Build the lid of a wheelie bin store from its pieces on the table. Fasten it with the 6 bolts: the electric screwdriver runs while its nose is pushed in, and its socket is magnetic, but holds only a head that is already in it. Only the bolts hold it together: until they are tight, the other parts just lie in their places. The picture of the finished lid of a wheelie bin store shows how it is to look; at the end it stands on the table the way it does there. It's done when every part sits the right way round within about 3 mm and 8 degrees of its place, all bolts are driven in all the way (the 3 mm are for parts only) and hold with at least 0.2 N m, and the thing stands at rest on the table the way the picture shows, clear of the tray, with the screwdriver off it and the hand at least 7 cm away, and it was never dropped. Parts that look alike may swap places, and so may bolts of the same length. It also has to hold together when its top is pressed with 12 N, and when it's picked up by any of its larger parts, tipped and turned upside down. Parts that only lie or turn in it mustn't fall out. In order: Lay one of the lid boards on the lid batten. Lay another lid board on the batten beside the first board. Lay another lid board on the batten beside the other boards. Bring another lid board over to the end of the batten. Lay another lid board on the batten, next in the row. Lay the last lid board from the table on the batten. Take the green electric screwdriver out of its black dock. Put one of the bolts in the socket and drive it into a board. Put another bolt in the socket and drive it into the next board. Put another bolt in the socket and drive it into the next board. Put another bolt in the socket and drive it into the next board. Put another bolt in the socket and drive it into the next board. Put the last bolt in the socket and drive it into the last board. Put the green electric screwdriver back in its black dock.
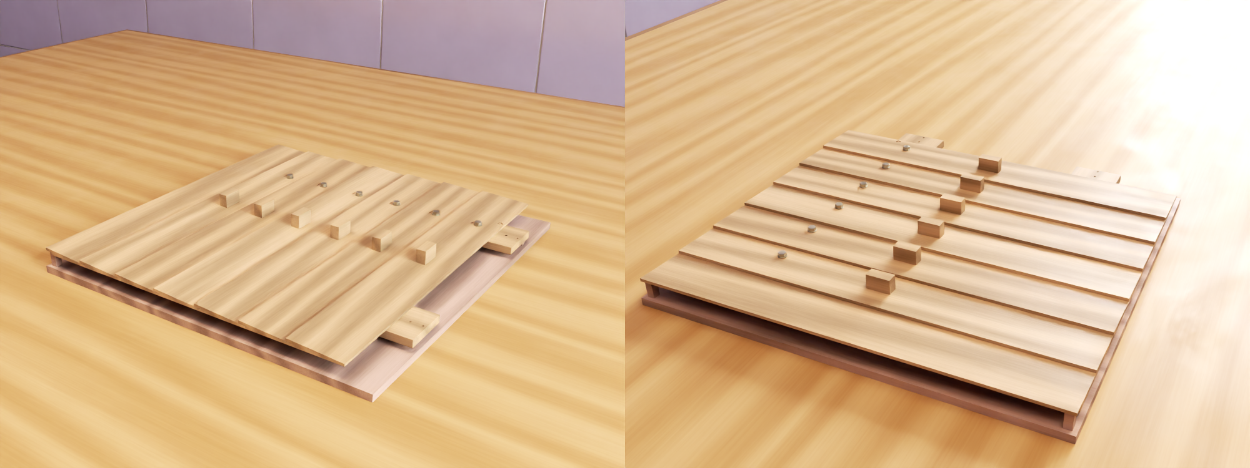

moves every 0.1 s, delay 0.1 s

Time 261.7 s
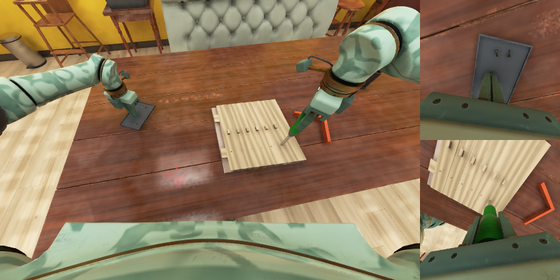C560 R565587314500600504558497582038e627536270 L414626352499600496595500470002e389549286 E500560

hold
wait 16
R500500500
R500502500
R500503499
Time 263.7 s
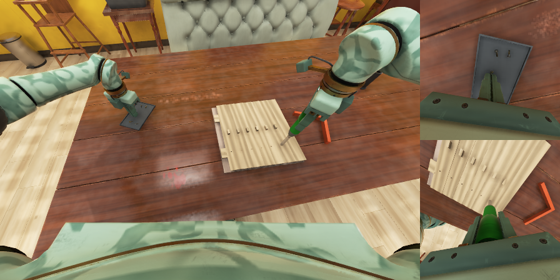C560 R565587314499600503558498582038e627536270 L414626352499600496595500470002e390549286 E500560

R500504499
hold
hold
hold
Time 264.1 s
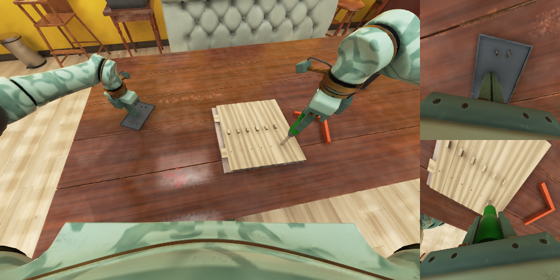C560 R565588314500600504558497582038e627537270 L414626352499600496595500470002e390549286 E500560

hold
hold
R500503499
hold
